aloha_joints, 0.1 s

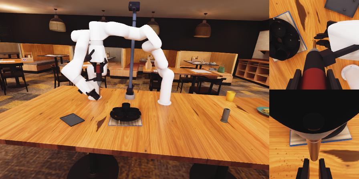R joints 9 -14 -13 155 56 58 47, 371 -202 141, 0 74 -67, 100 0 0, 14. L joints 77 31 -31 60 16 95 35, 372 -176 336, -3 2 -100, -27 -96 -1, 37. Camera 1243 126 488, -95 -6 -30, -8 100 4
[1.336, 0.546, -0.538, 1.042, 0.279, 1.653, 0.608, 0.41, 0.163, -0.247, -0.232, 2.712, 0.969, 1.012, 0.828, 0.16]

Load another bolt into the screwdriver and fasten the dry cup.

[1.335, 0.542, -0.538, 1.036, 0.278, 1.662, 0.609, 0.00, 0.149, -0.242, -0.247, 2.708, 0.950, 1.025, 0.817, 0.16]
